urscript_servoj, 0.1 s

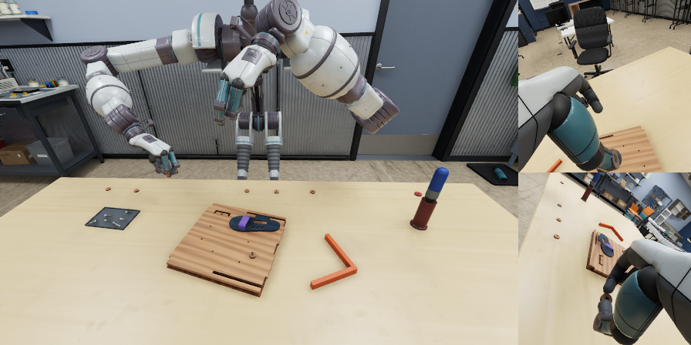R joints 78 82 -79 121 104 -28 -46, 542 -278 108, 13 16 -98, 42 89 20, 5, tips 25 39 133, 27 73 135, 8 55 81. L joints 83 31 -42 117 51 -89 58, 708 4 378, -1 -35 -94, -99 15 -5, 43, tips 21 -11 153, 23 -95 142, 9 -55 93. Torso joints 466. Base. Camera 1233 127 550, -85 -9 -52, -8 100 -3
servoj([1.3573, 1.4239, -1.3708, 2.1184, 1.8202, -0.4949, -0.7996]) # right
rq_move(245) # right
set_thumb([0.025, 0.039, 0.133]) # right
set_index([0.027, 0.073, 0.135]) # right
set_middle([0.008, 0.055, 0.081]) # right
servoj([1.4489, 0.5478, -0.7330, 2.0356, 0.8928, -1.5525, 1.0180]) # left
rq_move(162) # left
set_thumb([0.021, -0.011, 0.153]) # left
set_index([0.023, -0.095, 0.142]) # left
set_middle([0.009, -0.055, 0.093]) # left
set_torso([0.466])
set_base([0.000, 0.000, 0.0000])

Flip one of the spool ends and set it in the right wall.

servoj([1.3186, 1.3826, -1.3247, 2.0805, 2.0987, -0.4218, -1.1162]) # right
rq_move(255) # right
set_thumb([0.025, 0.043, 0.132]) # right
set_index([0.027, 0.070, 0.134]) # right
servoj([1.3426, 0.5808, -0.6506, 2.0167, 0.9552, -1.3719, 0.9489]) # left
rq_move(191) # left
set_thumb([0.023, -0.022, 0.137]) # left
set_index([0.025, -0.086, 0.135]) # left
